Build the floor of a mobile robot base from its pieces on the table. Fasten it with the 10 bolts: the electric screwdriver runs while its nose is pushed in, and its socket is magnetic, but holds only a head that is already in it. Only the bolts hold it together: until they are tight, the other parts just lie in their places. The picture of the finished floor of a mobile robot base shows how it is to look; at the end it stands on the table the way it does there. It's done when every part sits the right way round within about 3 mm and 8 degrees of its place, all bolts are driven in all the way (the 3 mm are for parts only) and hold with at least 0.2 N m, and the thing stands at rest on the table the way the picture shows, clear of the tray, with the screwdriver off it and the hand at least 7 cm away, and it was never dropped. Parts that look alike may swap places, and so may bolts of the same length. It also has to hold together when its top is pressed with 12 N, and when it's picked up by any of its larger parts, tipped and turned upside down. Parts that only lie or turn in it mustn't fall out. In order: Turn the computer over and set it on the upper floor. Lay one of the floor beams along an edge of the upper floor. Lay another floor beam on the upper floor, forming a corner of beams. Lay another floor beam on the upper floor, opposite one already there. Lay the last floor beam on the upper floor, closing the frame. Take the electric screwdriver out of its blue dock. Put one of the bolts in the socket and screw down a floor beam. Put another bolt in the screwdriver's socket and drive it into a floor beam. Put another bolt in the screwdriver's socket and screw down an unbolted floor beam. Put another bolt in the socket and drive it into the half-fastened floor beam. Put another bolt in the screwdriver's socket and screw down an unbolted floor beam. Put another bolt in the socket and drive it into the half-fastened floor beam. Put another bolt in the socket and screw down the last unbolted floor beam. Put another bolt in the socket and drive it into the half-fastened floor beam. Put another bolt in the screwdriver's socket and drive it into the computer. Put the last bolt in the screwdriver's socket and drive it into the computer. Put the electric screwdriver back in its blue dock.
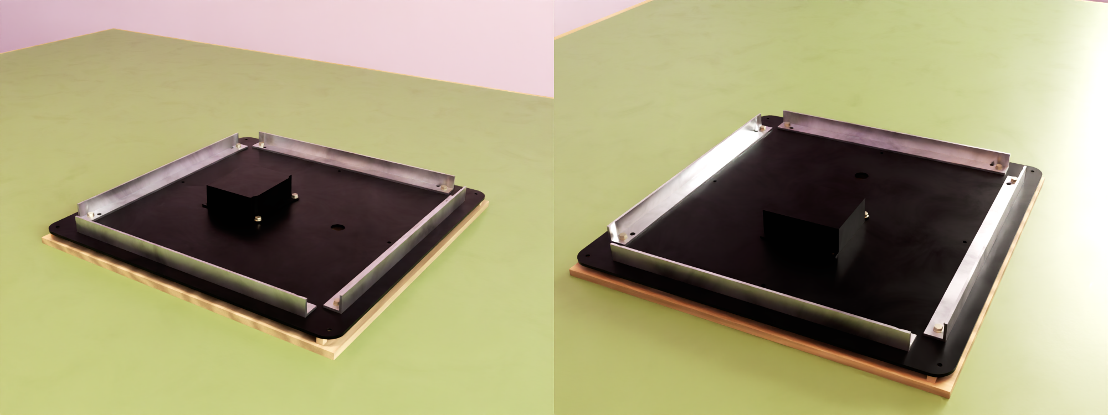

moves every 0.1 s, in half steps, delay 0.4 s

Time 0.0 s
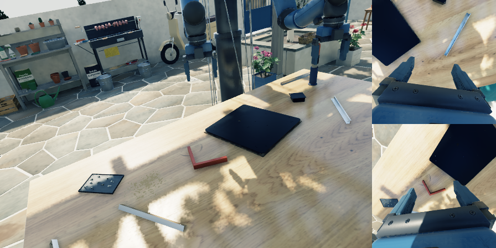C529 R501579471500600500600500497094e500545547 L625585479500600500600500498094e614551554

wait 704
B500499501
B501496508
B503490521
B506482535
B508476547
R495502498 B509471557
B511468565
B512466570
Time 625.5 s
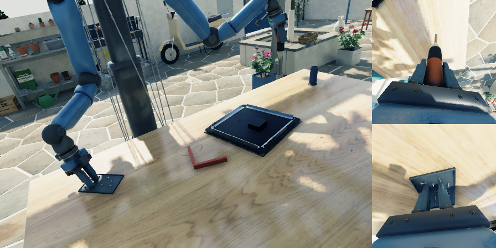C529 R384648418529595492527500596020e377571499 L609577559530595501496500600039e520557555

hold
R499502498500500500497
hold
R500502500500502500497
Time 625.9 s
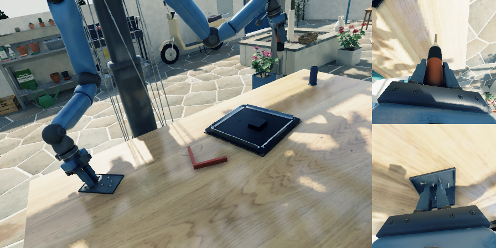C529 R384648418529595492527500596015e377571499 L609577559530595501496500600039e520557555

hold
R500502500500500500497
hold
hold
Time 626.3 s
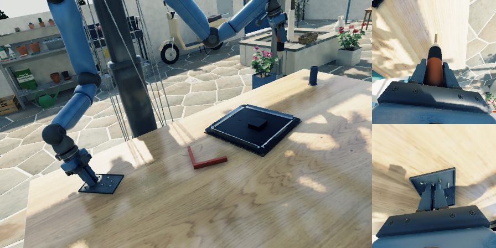C529 R384648418529595492527500596007e377571499 L609577559530595501496500600039e520557555

hold
hold
hold
hold
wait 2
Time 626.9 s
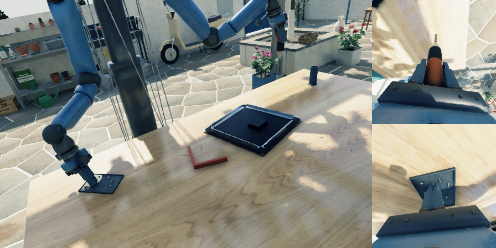C529 R384648418529595492527500596002e377571499 L609577559530595501496500600039e520557555

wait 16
R500498500
R499488498
R504478499501504497500
R527470503504518492500
R552468509507536485500
R574478516511554479500
R588488521516566473500
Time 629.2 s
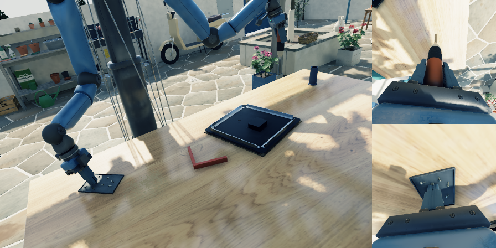C529 R384646418529595492528500596002e377571500 L609577559530595501496500600039e520557555

R593490522521568469500
R592490518524566466500
R590490519528564465500
R588490519532562465500
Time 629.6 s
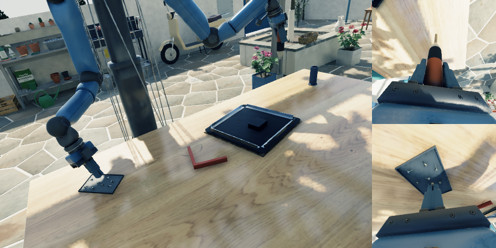C529 R398641421537592487556488582002e378571507 L609577559530595501496500600039e520557555

R587490517535560466500
R586488516538560465500
R583488517542558464500
R579490518543554465500
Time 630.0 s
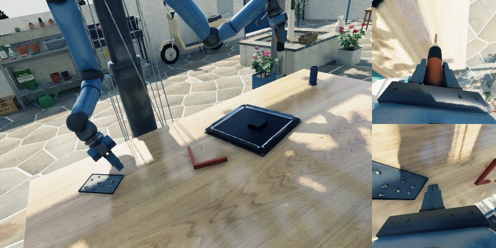C529 R418639425551584482582459540002e375570512 L609577559530595501496500600039e520557555

R579490518545552467500
R580490516549552465500
R580490516552550466500
R580492516554546468500
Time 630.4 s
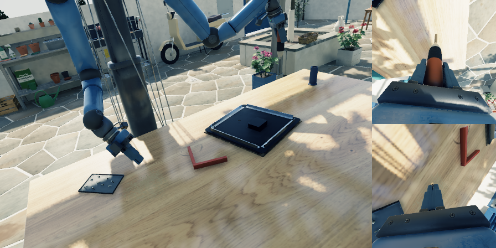C529 R437636429563575480575435487002e373570512 L609577559530595501496500600039e520557555

R579492518557544469500
R577490519557544471500
R575492520557544471500
R574492516558540473500
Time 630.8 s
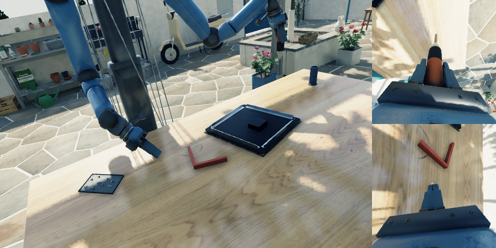C529 R455634433572566481543435437002e373570508 L609577559530595501496500600039e520557555

R567494514555534476500
R557496511548530480500
R539496507533520486500
R521496505518512491500
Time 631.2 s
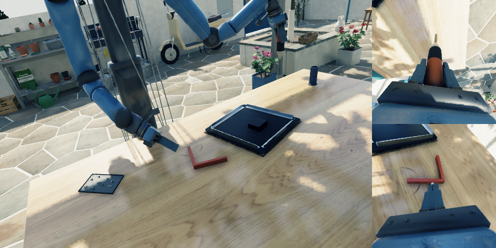C529 R472633437580558482504465406002e376571503 L609577559530595501496500600039e520557555

R510496503509506497500
hold
hold
hold
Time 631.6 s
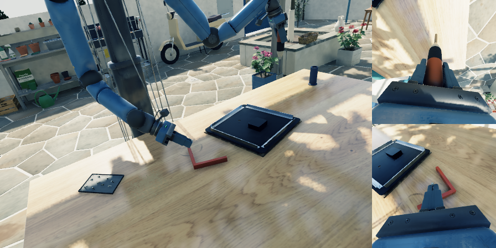C529 R483632439584552484483497402002e379571499 L609577559530595501496500600039e520557555

hold
hold
hold
hold
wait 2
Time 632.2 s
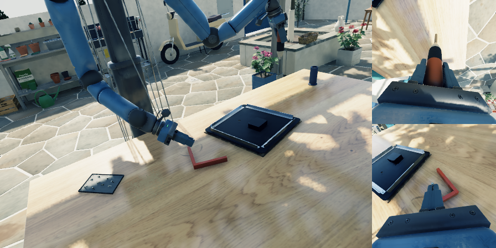C529 R484632440584552484481499402002e380571499 L609577559530595501496500600039e520557555

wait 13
L497496497
L494496489500504500500
L487496477500508500500
L477496455500512500500
L469498437500516500500
L461498423500522500500
L457498416500526500500
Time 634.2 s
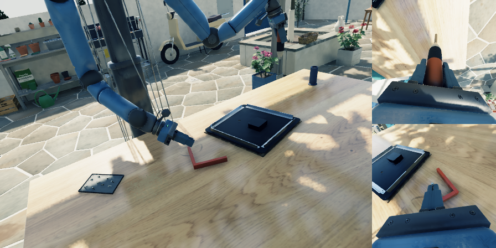C529 R484632440584552484481499402002e380571499 L609577558530595501498500600039e519558554

L450500414500526500500
L442502415500524500500
R498500501 L440500417500524500500
L441500419498526501500
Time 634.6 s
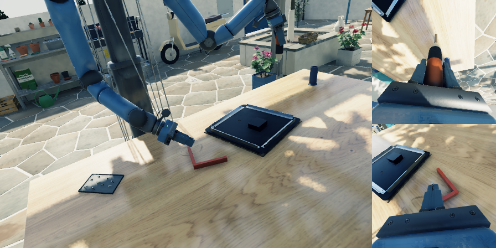C529 R484632440584552484481499402002e380571499 L601577543530595496512500599039e513561549

L441500419499526503500
L442502421501526502500
L441500424500526500500
L437500425500526500500
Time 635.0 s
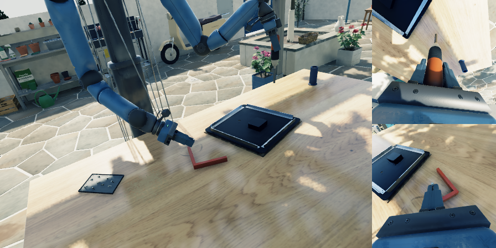C529 R484632440584552484481499402002e380571499 L589577524529595491531500595039e505564544

L433496426500526500500
L429494428498526501500
L429498428498524501500
L430502430500524500500
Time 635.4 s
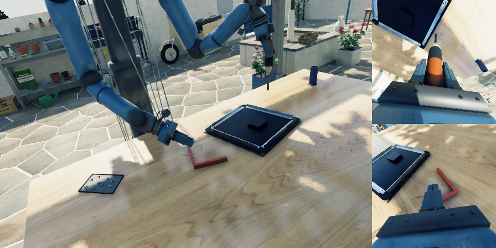C529 R484632440584552484481499402002e380571499 L576578506526595486549499587039e498566541

L427502433500526500500
L427500433498526501500
L424500436499526503500
L420500437501526502500
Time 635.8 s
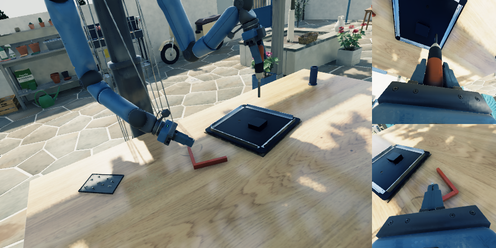C529 R484632440584552484481499402002e380571499 L563578492524595481563500577039e494567539

L419498440500528500500
L417496441500528500500
L415494441498526501500
L414494444498526501500
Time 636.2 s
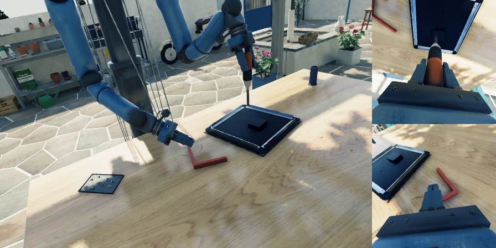C529 R484632440584552484481499402002e380571499 L544579475518596477579500561039e487568536

L413496448500528500500
L414498450500528500500
L412498455500528500500
L408498457501528502500
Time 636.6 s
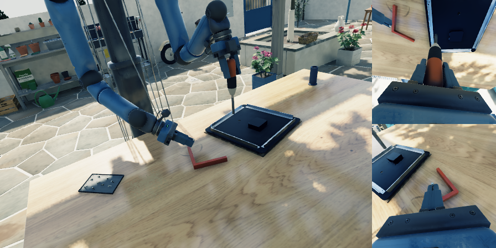C529 R484632440584552484481499402002e380571499 L528579463514595474589499546039e484568534

L411500454499524503500
L418502451498520501500
L434504452500512500500
L451504454
